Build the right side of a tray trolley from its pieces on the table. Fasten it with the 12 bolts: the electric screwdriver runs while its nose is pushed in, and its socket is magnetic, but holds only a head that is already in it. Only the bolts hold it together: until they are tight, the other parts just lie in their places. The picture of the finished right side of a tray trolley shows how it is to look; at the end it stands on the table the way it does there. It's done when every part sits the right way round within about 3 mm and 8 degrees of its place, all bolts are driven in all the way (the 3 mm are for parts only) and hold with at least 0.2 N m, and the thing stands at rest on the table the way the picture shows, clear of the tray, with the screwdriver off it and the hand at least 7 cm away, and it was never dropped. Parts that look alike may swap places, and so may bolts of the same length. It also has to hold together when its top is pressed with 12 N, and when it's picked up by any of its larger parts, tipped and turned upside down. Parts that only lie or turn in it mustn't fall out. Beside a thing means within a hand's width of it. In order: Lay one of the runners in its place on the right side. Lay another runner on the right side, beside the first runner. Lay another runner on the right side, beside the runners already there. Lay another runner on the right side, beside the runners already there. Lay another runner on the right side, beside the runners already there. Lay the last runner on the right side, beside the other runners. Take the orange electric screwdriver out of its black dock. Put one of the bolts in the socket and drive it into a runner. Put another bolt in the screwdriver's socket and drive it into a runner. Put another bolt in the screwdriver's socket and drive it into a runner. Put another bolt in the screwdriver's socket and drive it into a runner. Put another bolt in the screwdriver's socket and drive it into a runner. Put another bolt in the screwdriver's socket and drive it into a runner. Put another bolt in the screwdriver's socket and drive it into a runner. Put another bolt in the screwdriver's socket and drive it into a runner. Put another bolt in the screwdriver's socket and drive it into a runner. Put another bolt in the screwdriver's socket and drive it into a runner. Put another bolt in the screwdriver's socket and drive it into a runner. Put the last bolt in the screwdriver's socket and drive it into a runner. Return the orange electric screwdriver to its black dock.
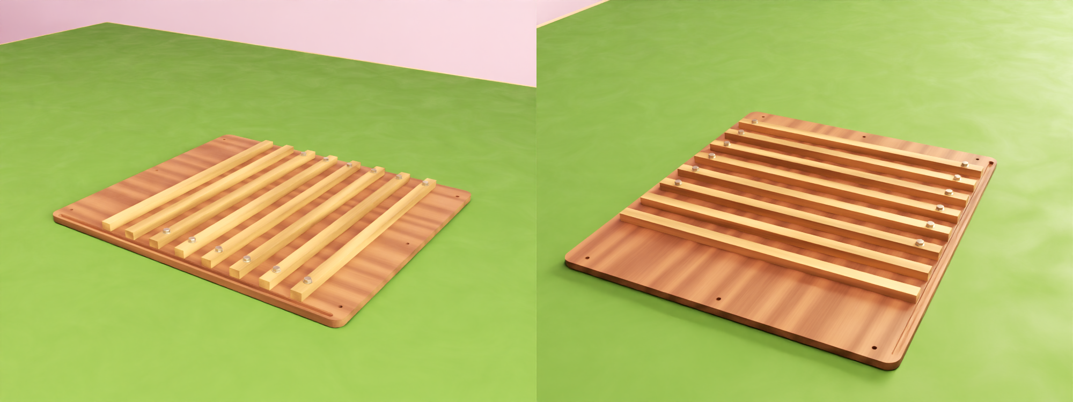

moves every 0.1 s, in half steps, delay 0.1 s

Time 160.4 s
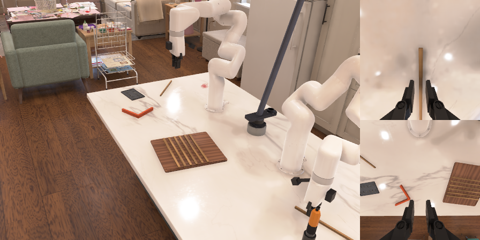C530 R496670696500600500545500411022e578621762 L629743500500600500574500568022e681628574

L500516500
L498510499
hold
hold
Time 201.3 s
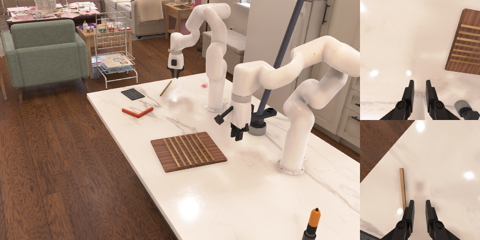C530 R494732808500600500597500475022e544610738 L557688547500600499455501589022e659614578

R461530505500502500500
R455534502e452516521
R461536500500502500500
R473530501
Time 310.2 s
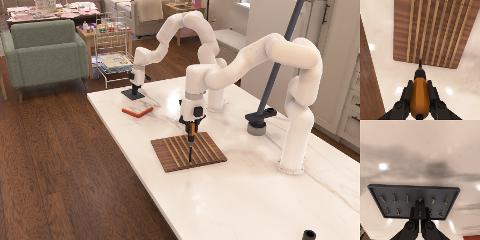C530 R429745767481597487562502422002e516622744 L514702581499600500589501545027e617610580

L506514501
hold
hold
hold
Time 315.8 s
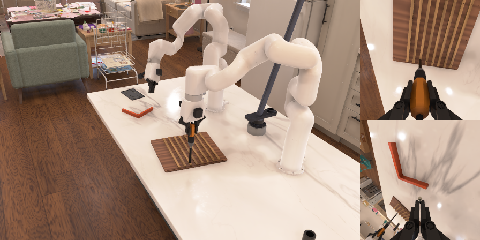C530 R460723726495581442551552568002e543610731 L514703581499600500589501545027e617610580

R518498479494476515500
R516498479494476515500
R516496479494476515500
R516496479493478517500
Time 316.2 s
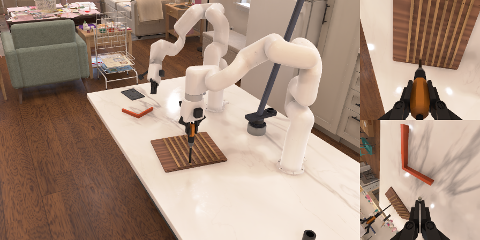C530 R464723722497578438532560573002e544609730 L514703581499600500589501545027e617610580

R516498479493478517500
R516498479493478517500
R516496479493478517500
R518498479493478517500
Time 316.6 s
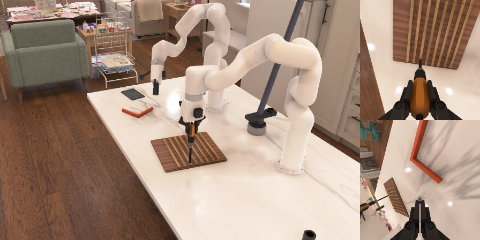C530 R467722717498574433512567574002e546609729 L514703581499600500589501545027e617610580

R517498481493478517500
R515498480492478518500
R515498480492480518500
R518500479493480517500
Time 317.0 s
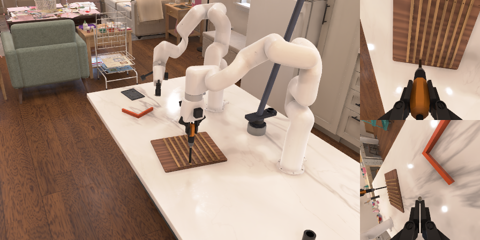C530 R471721712500570429488571570002e547609728 L514703581499600500589501545027e617610580

R516498479492480518500
R516498479492480518500
R517498481492480518500
R515498480491480520500
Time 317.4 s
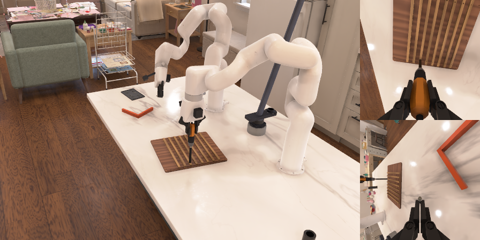C530 R474721708501567425471572563002e548609727 L514703581499600500589501545027e617610580

R515498480491480520500
R518500479491482520500
R516498479493482521500
R514498478493482521500
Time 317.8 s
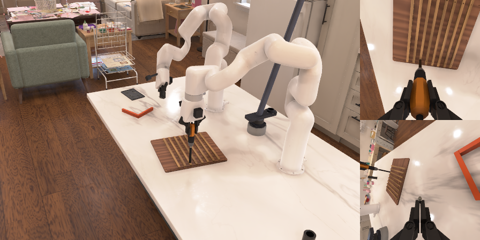C530 R478721703502562421449568552002e549609727 L514703581499600500589501545027e617610580

R513496480491482520500
R518498477491482520500
R518498479490482522500
R515498480490484522500
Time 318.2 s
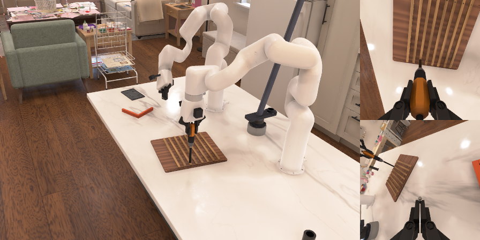C530 R481720699504557418432562540002e550609726 L514703581499600500589501545027e617610580

R518498479491484520500
R518498479491484520500
R516498479490484522500
R518498479490484522500e502500490
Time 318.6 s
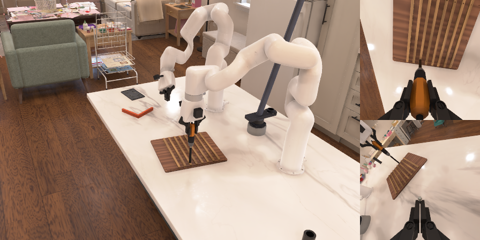C530 R485720694505552415419552527002e551609726 L514703581499600500589501545027e617610580

R518498479492484523500
R515498480492486523500
R518498477490486522500
R517498477490486524500
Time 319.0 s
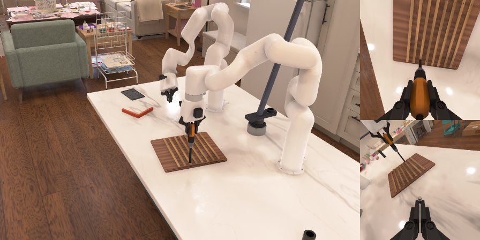C530 R489719689506548412409539515002e551609724 L514703581499600500589501545027e617610580

R514498478490486524500
R513498480491488520500
R509500489494492513500
R503500497
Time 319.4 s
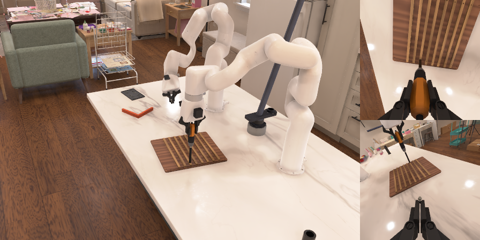C530 R491719686507544410404526505002e551609724 L514703581499600500589501545027e617610580

hold
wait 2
R501500498499500502500
R506498492498494510500
R513498484494490519500
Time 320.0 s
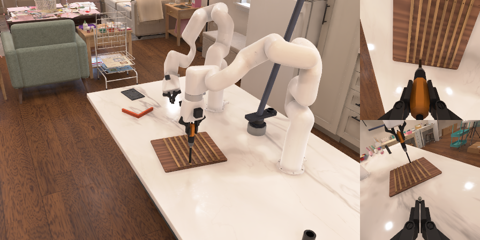C530 R491719686507543410403524504002e551609724 L514703581499600500589501545027e617610580

R516498479490488522500
R517500481490488522500
R513498484491490520500
R510498487494494515500
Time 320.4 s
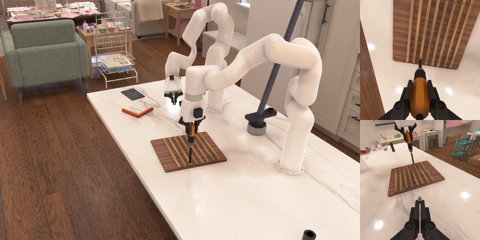C530 R495718682508539408401509495002e551609724 L514703581499600500589501545027e617610580

R508500492496496509500
R506500496497496507500
hold
hold
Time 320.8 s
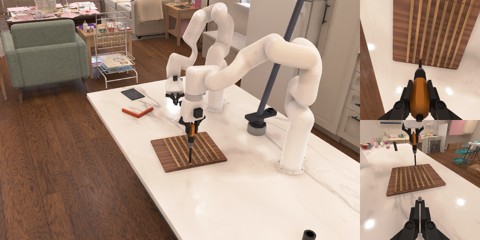C530 R496718680509537407400500491002e551609724 L514703581499600500589501545027e617610580

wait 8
L507514499
R498500495500498500500 L504508500
R498500488502496501500 L502500501
R499500478502490501500 L500498500
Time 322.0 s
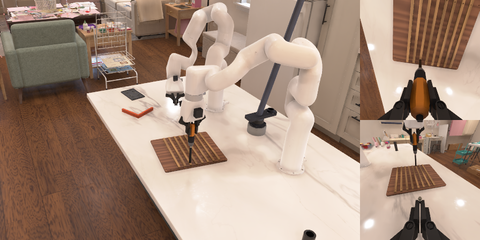C530 R496718679509536407400500490002e550609724 L514703581499600500589501545027e617610580

R496498468502484501500 L498500499
R492498453502478501500 L505500504497500503500
R493500440503474499500 L514502508493500510500
R495500432503472499500 L525502513491500516500
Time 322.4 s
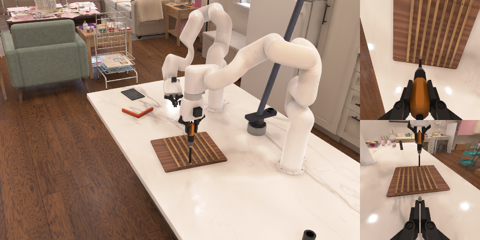C530 R495718671521538410403500477002e544609725 L515702581497600499589503545027e620609580

R496498433500472500500 L529504513492500518500
R503500434497476501500 L533506514491502520500
R506502437498482499500 L532506516489502519500e560500493
R511500444498488499500 L531508518489500521500
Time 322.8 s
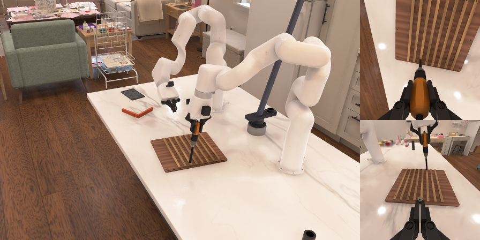C530 R495718659537538415408500460002e536611726 L520703584485599492588517545027e630609580

R513498455497494501500 L530508515491500520500
R514500469 L525508513493500517500
R509500480500500500500 L519508511494500513500
R504500491 L512504507497500507500
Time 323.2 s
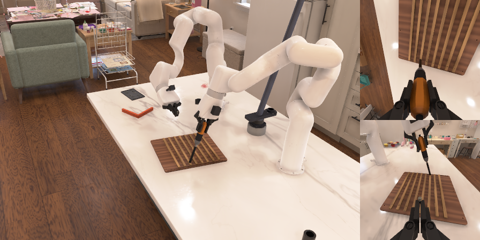C530 R497718648543536417411500454002e532612724 L527705587470594484584534542027e641609580

L504498502
L500492500
L499488502
R500500500 L499476502
